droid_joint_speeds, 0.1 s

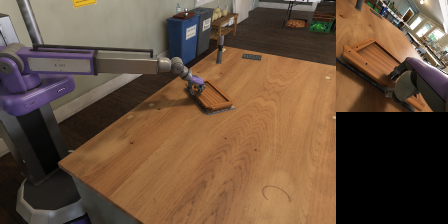R joints -43 83 263 7 -42 -13, 656 615 52, 6 5 -100, 61 79 8, 22, tips 15 28 122, 24 64 123, 6 65 122, -8 29 65, -17 31 57. Torso joints 595. Base. Camera 1155 -381 698, -47 67 -58, 82 57 -2

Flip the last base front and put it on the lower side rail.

[0.01, -0.07, -0.026, 0.13, 0.27, -0.12, 0.93, 0.000, 0.000, 0.000, 0.000, 0.000, 0.000, 0.000, 0.000, 0.000, 0.000, 0.000, 0.000, 0.000, 0.000, 0.000, 0.000, 0.000, 0.000, 0.00]
